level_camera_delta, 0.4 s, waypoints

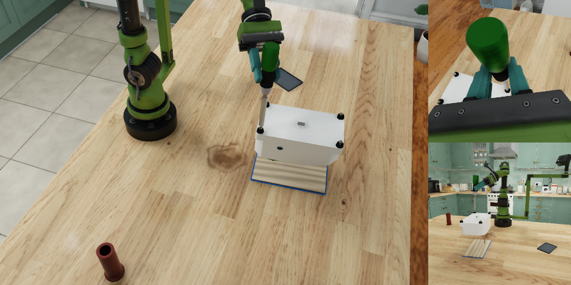R 120 542 696, 14 50 -86, -98 -3 -18, 30. Camera 904, 0 74 67, 100 0 0

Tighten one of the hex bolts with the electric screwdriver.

R500504502500500500470
